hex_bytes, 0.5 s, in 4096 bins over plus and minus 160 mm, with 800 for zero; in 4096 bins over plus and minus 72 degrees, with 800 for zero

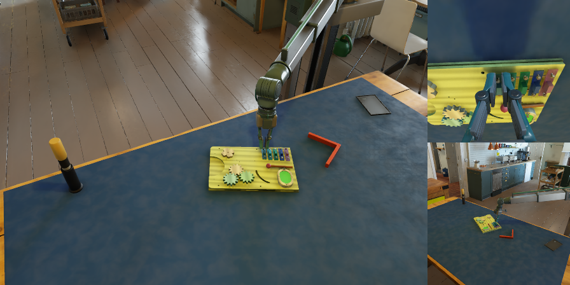R 189 830 897, 1 98 -20, 100 -1 -2, 9. Base. Camera 872, 0 67 74, 100 0 0

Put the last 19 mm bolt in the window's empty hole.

7268076A9800800800E74800800800
